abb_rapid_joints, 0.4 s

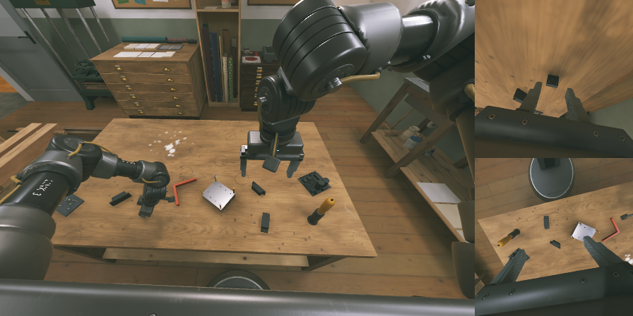R joints 115 12 -86 124 -83 25 -155, 381 -66 462, 0 0 -100, 0 100 0, 110. L joints 75 32 -131 89 -71 -26 -112, 431 451 66, -2 53 -85, -100 -4 0, 46. Torso joints 865. Base. Camera 129 3 798, 66 2 -75, 3 -100 0
T_ROB_R: MoveAbsJ [114.9,11.8,-85.6,124.0,-83.5,25.4,-155.4], vmax, fine, tool0;
T_ROB_R: g_MoveTo 110.0;
T_ROB_L: MoveAbsJ [75.4,32.4,-131.2,88.8,-70.9,-26.2,-111.7], vmax, fine, tool0;
T_ROB_L: g_MoveTo 45.9;
Set_torso [864.7];
Set_base [0.0,0.0,0.0];

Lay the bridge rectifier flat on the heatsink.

T_ROB_R: MoveAbsJ [114.9,11.8,-85.7,124.1,-83.4,25.3,-155.4], vmax, fine, tool0;
T_ROB_L: MoveAbsJ [69.3,34.4,-126.8,81.2,-67.5,-29.3,-120.6], vmax, fine, tool0;
